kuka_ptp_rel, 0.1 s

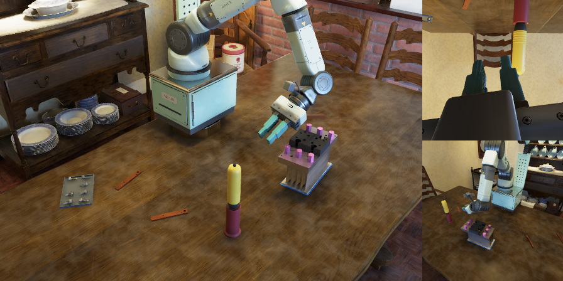R joints -10 48 -1 106 -60 70 -40, 436 -147 212, -14 -85 -50, 98 -5 -20, 22. Camera 1024 -1010 877, -57 61 -55, 73 68 0

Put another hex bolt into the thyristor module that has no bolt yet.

PTP_REL {A1 3.08, A2 -0.93, A3 -0.23, A4 0.81, A5 0.96, A6 -1.97, A7 -2.30}
